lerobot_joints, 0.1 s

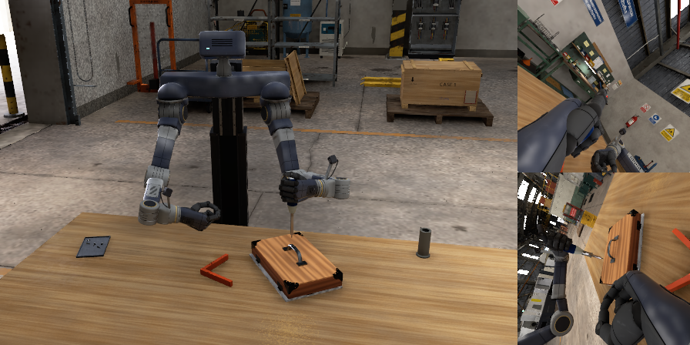R joints 8 50 -22 38 94 -99 16, 513 1 182, -75 66 6, 58 70 -41, 0, tips 17 40 106, 19 50 107, 7 45 62, -10 43 56, -22 42 51. L joints 25 41 5 61 97 -95 8, 556 202 296, -25 -96 9, -96 24 -14, 0, tips 56 -99 78, 22 -39 75, 5 -37 75, -11 -35 74, -29 -46 76. Torso joints 552. Base. Camera 2188 179 946, -93 -2 -35, -2 100 -1
{"right_j1.pos": 8.5, "right_j2.pos": 50.2, "right_j3.pos": -21.7, "right_j4.pos": 37.8, "right_j5.pos": 94.5, "right_j6.pos": -99.1, "right_j7.pos": 16.0, "right_grip.pos": 0, "right_thumb_x.pos": 17.1, "right_thumb_y.pos": 39.7, "right_thumb_z.pos": 105.8, "right_index_x.pos": 19.5, "right_index_y.pos": 49.9, "right_index_z.pos": 106.9, "right_middle_x.pos": 6.7, "right_middle_y.pos": 44.6, "right_middle_z.pos": 62.4, "right_ring_x.pos": -10.0, "right_ring_y.pos": 43.2, "right_ring_z.pos": 55.6, "right_little_x.pos": -21.8, "right_little_y.pos": 41.8, "right_little_z.pos": 50.5, "left_j1.pos": 24.6, "left_j2.pos": 40.5, "left_j3.pos": 5.2, "left_j4.pos": 60.8, "left_j5.pos": 96.9, "left_j6.pos": -94.8, "left_j7.pos": 8.3, "left_grip.pos": 0, "left_thumb_x.pos": 56.5, "left_thumb_y.pos": -99.0, "left_thumb_z.pos": 78.5, "left_index_x.pos": 22.1, "left_index_y.pos": -39.3, "left_index_z.pos": 75.5, "left_middle_x.pos": 4.9, "left_middle_y.pos": -37.1, "left_middle_z.pos": 75.1, "left_ring_x.pos": -10.8, "left_ring_y.pos": -35.1, "left_ring_z.pos": 73.7, "left_little_x.pos": -28.8, "left_little_y.pos": -46.4, "left_little_z.pos": 75.9, "t1.pos": 552.1, "forward.pos": 0.0, "left.pos": 0.0, "turn_left.pos": 0.0}

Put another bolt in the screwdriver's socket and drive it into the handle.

{"right_j1.pos": 8.5, "right_j2.pos": 50.2, "right_j3.pos": -21.7, "right_j4.pos": 37.9, "right_j5.pos": 94.5, "right_j6.pos": -99.1, "right_j7.pos": 16.0, "right_grip.pos": 0, "right_thumb_x.pos": 17.2, "right_thumb_y.pos": 43.1, "right_thumb_z.pos": 103.9, "right_index_x.pos": 19.8, "right_index_y.pos": 47.4, "right_index_z.pos": 104.9, "right_middle_x.pos": 6.7, "right_middle_y.pos": 44.7, "right_middle_z.pos": 62.4, "right_ring_x.pos": -10.2, "right_ring_y.pos": 43.5, "right_ring_z.pos": 55.5, "right_little_x.pos": -21.4, "right_little_y.pos": 41.7, "right_little_z.pos": 50.4, "left_j1.pos": 24.6, "left_j2.pos": 40.6, "left_j3.pos": 5.1, "left_j4.pos": 60.8, "left_j5.pos": 96.7, "left_j6.pos": -94.9, "left_j7.pos": 8.2, "left_grip.pos": 0, "left_thumb_x.pos": 56.0, "left_thumb_y.pos": -99.2, "left_thumb_z.pos": 78.5, "left_index_x.pos": 21.9, "left_index_y.pos": -40.5, "left_index_z.pos": 70.5, "left_middle_x.pos": 4.9, "left_middle_y.pos": -39.9, "left_middle_z.pos": 68.8, "left_ring_x.pos": -11.0, "left_ring_y.pos": -36.9, "left_ring_z.pos": 67.4, "left_little_x.pos": -28.8, "left_little_y.pos": -46.0, "left_little_z.pos": 74.3, "t1.pos": 552.2, "forward.pos": 0.0, "left.pos": 0.1, "turn_left.pos": 0.0}
